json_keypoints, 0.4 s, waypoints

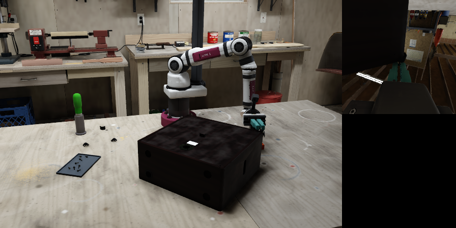R 465 157 150, 93 -34 15, 34 94 4, 6. Camera 1333 -389 553, -91 24 -34, 26 97 0
{"arm": {"points": [353.8, 197.5, 131.4, 460.8, 144.5, 149.1, 469.5, 168.7, 150.1]}}

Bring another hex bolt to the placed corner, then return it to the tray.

{"arm": {"points": [354.8, 197.3, 138.8, 462.8, 146.9, 156.5, 469.5, 165.7, 157.4]}}
